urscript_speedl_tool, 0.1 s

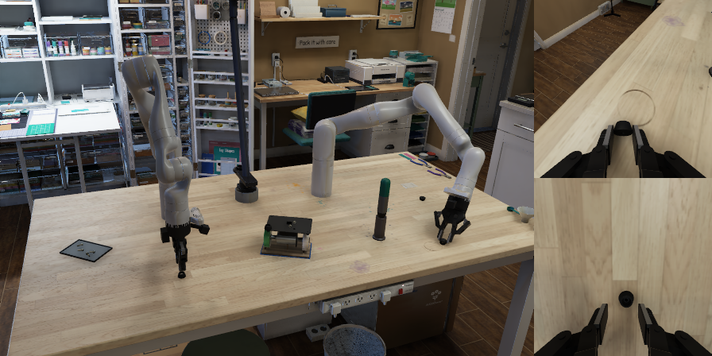R -264 834 1284, 0 100 0, 35 0 -94, 41. L 660 861 1507, -38 79 -48, -78 0 62, 25. Camera 891, 0 39 92, 100 -1 0

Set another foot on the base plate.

speedl(in_tool([0.000, 0.000, 0.000, 0.00, 0.00, 0.00]), a=5) # right
rq_move(133) # right
speedl(in_tool([0.000, -0.004, 0.003, 0.00, 0.00, 0.00]), a=5) # left
rq_move(136) # left
